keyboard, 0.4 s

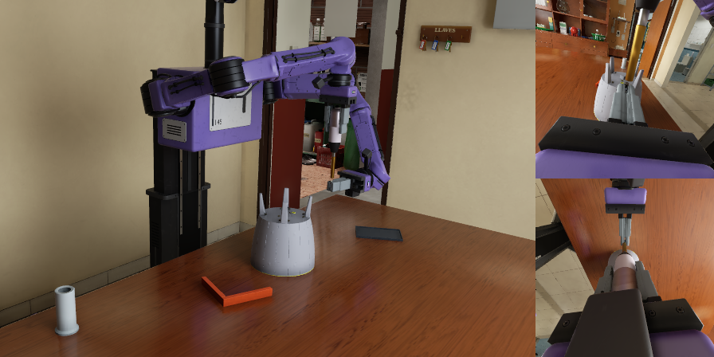R 205 251 1537, 0 100 0, 80 0 -60, 36. L 209 424 1538, -75 1 -67, -67 0 75, 3. Base. Camera 619, 1 26 97, 100 -4 0

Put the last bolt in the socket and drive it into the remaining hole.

R> a2 r11 s1 x11 L> d22 f21 w19 e1 l1 z3
